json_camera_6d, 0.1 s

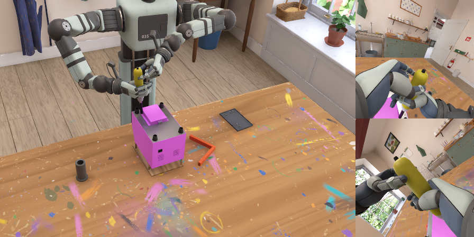R -108 -135 1564, 93 -26 24, 35 61 -71, 0, tips 12 46 97, 18 39 104, 4 34 101, -9 35 100. L -148 -167 1517, -88 48 -2, -35 -61 71, 16, tips 13 -20 104, 12 -59 105, 6 -38 52, -8 -36 47. Base. Camera 1218, 7 -77 -63
{"right": {"position": [-0.108, -0.135, 1.564], "rotation": [-0.041, -0.750, -0.660, 0.354, 0.607, -0.711], "gripper": 0.000, "thumb": [0.012, 0.046, 0.097], "index": [0.018, 0.039, 0.104], "middle": [0.004, 0.034, 0.101], "ring": [-0.009, 0.035, 0.100]}, "left": {"position": [-0.148, -0.167, 1.517], "rotation": [-0.331, -0.632, -0.700, -0.346, -0.609, 0.714], "gripper": 0.016, "thumb": [0.013, -0.020, 0.104], "index": [0.012, -0.059, 0.105], "middle": [0.006, -0.038, 0.052], "ring": [-0.008, -0.036, 0.047]}, "base": [0.000, 0.000, 0.000]}

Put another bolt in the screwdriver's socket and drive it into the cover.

{"right": {"position": [-0.109, -0.133, 1.566], "rotation": [-0.043, -0.746, -0.665, 0.351, 0.612, -0.709], "gripper": 0.000, "thumb": [0.017, 0.064, 0.087], "index": [0.016, 0.022, 0.094], "middle": [0.005, 0.032, 0.100], "ring": [-0.009, 0.033, 0.100]}, "left": {"position": [-0.148, -0.166, 1.518], "rotation": [-0.332, -0.631, -0.701, -0.347, -0.609, 0.713], "gripper": 0.001, "thumb": [0.017, -0.056, 0.087], "index": [0.019, -0.023, 0.088], "middle": [0.006, -0.037, 0.053], "ring": [-0.008, -0.036, 0.047]}, "base": [0.000, 0.000, 0.000]}
